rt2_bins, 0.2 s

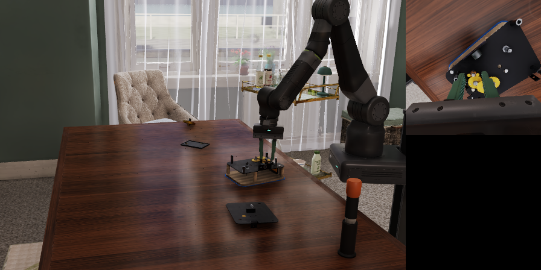R 454 138 851, 0 0 -100, 100 -8 0, 32. Base. Camera 583 1813 1403, 7 -96 -27, -100 -7 1

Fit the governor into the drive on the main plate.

0 128 128 123 130 130 128 181 128 128 128
